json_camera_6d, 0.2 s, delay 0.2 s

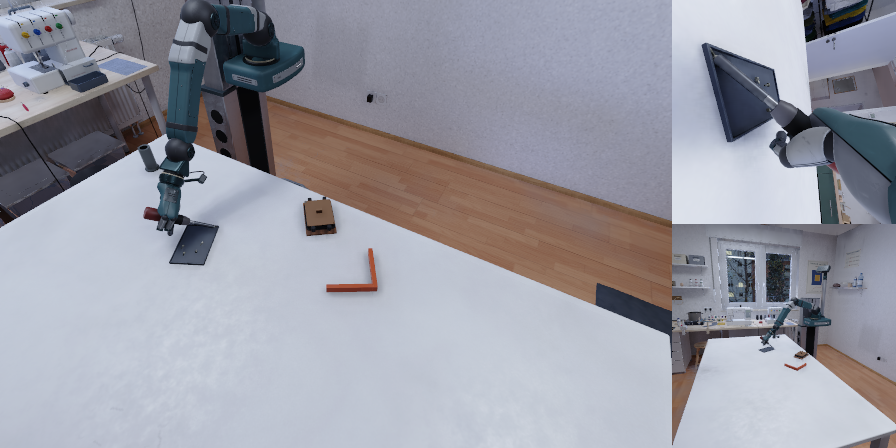R -500 21 1023, -51 74 44, 28 63 -72, 0, tips 35 65 103, 20 39 66, 6 39 65. Base. Camera 780, 2 -70 -71
{"arm": {"position": [-0.500, 0.021, 1.023], "rotation": [0.813, 0.241, 0.530, 0.284, 0.630, -0.723], "gripper": 0.000, "thumb": [0.035, 0.065, 0.103], "index": [0.020, 0.039, 0.066], "middle": [0.006, 0.039, 0.065]}, "base": [0.000, 0.000, 0.000]}

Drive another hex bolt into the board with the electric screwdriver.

{"arm": {"position": [-0.500, 0.019, 1.019], "rotation": [0.814, 0.236, 0.531, 0.289, 0.628, -0.723], "gripper": 0.000, "thumb": [0.034, 0.066, 0.102], "index": [0.022, 0.048, 0.057], "middle": [0.006, 0.048, 0.058]}, "base": [0.000, 0.000, 0.000]}
